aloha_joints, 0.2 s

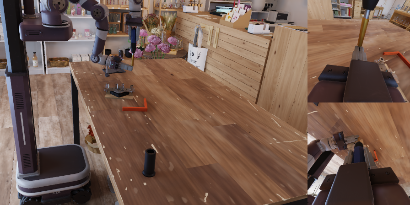R joints -15 33 23 80 2 43 -47, 501 -68 1076, 1 2 -100, 87 -49 0, 34. L joints -31 86 22 84 0 -91 0, 490 -65 889, 85 -50 -20, -51 -86 -1, 3. Torso joints 852. Base. Camera -26 -1707 1426, 35 84 -40, 93 -36 7
[-0.538, 1.495, 0.389, 1.460, -0.002, -1.585, -0.005, 0.03, -0.260, 0.574, 0.399, 1.393, 0.028, 0.758, -0.813, 0.36, 0.852, 0.000, 0.000, 0.000]

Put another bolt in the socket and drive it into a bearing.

[-0.538, 1.495, 0.389, 1.460, -0.003, -1.586, -0.005, 0.00, -0.260, 0.580, 0.404, 1.392, 0.029, 0.747, -0.814, 0.25, 0.852, 0.000, 0.000, 0.000]
